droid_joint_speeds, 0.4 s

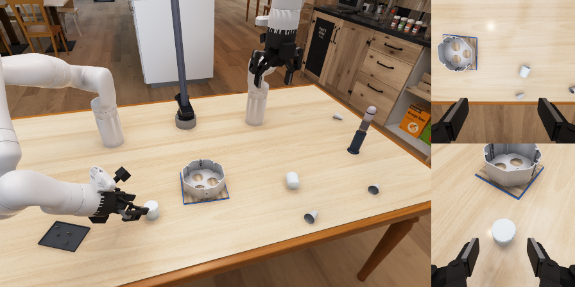R joints -29 62 -37 78 -5 73 124, 514 -243 853, -35 61 -71, 87 50 0, 62. L joints -22 19 -61 81 16 90 142, 420 187 1140, 0 0 -100, 0 100 0, 85. Camera 1028 -170 1438, -76 24 -61, 28 96 2

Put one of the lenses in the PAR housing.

[0.04, 0.06, 0.01, 0.09, 0.01, -0.16, 0.01, 0.27, 0.00, 0.00, 0.00, 0.00, 0.00, 0.00, 0.00, 0.00]
